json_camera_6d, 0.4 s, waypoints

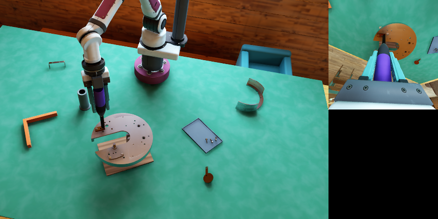R -213 -7 1028, 1 81 59, 94 -21 27, 34. Camera 1042, 7 -63 -77
{"arm": {"position": [-0.213, -0.007, 1.028], "rotation": [-0.346, -0.548, 0.762, 0.938, -0.214, 0.273], "gripper": 0.034}}

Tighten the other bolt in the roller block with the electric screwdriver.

{"arm": {"position": [-0.213, -0.004, 1.030], "rotation": [-0.347, -0.544, 0.764, 0.938, -0.215, 0.273], "gripper": 0.000}}
